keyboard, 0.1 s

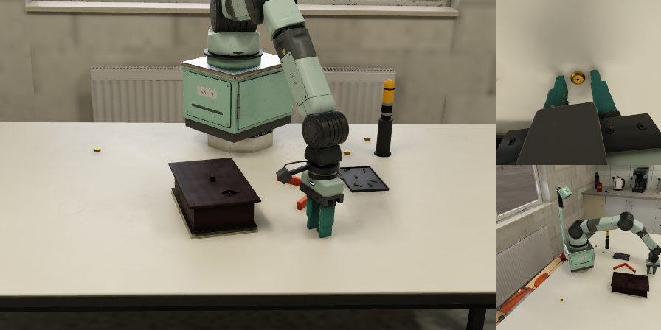R 168 696 1369, 0 100 0, 47 0 -88, 35. Camera 710, 1 38 93, 100 -2 0

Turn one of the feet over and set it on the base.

> d2 r1 w1 x4
